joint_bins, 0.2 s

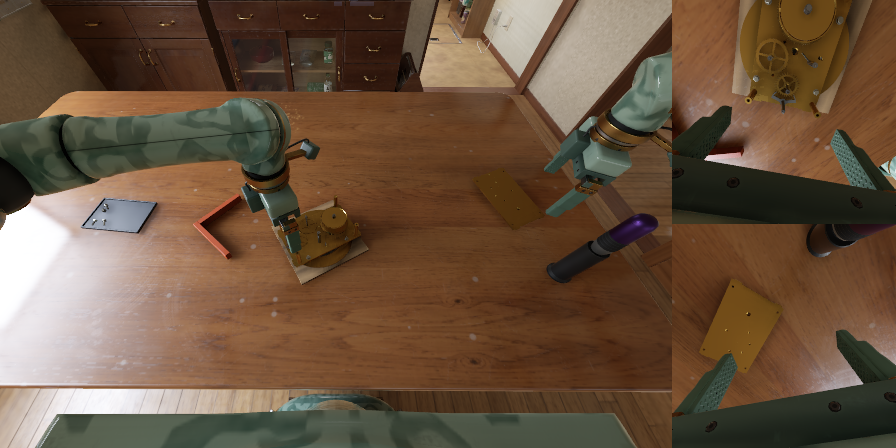R joints 74 65 -59 90 -138 114 -85, 519 -431 155, 5 4 -100, -93 38 -4, 110. L joints 91 31 -90 107 115 -106 50, 458 104 119, 0 0 -100, -87 -49 0, 110. Torso joints 271. Base. Head 0 55. Camera 166 0 535, 57 0 -82, 0 -100 0

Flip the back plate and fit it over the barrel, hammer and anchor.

124 111 132 101 122 117 157 254 128 128 128 128 128 128 128 255 128 128 128 128 128 128
